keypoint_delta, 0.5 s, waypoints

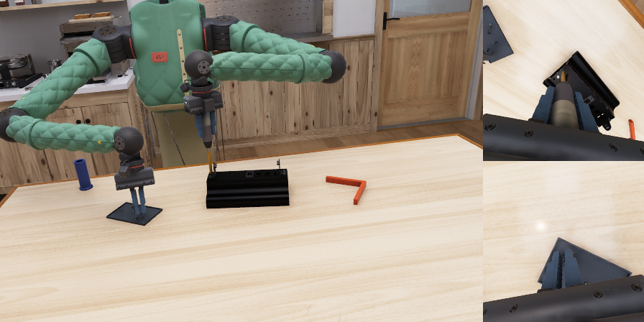R -352 595 1067, 6 97 -25, -97 0 -23, 7. L -142 413 1211, -1 100 0, 86 1 52, 31. Base. Camera 635, -3 39 92, 100 8 0

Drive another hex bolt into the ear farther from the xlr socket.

R500499500505500500496500498 L500506500491500495509500505 B500499500
